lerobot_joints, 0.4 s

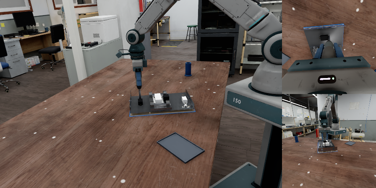R joints 58 44 1 89 -1 47 -26, 369 -482 125, 0 0 -100, -51 -86 0, 34. Torso joints 525. Base. Camera 864 394 497, -45 -80 -40, -85 52 -7
{"j1.pos": 58.1, "j2.pos": 44.2, "j3.pos": 1.1, "j4.pos": 89.3, "j5.pos": -0.9, "j6.pos": 46.5, "j7.pos": -26.1, "grip.pos": 31, "t1.pos": 524.7, "forward.pos": 0.0, "left.pos": 0.0, "turn_left.pos": 0.0}

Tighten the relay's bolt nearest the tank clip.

{"j1.pos": 58.2, "j2.pos": 41.8, "j3.pos": 1.0, "j4.pos": 89.2, "j5.pos": -0.8, "j6.pos": 48.8, "j7.pos": -26.2, "grip.pos": 0, "t1.pos": 524.7, "forward.pos": 0.0, "left.pos": 0.0, "turn_left.pos": 0.0}
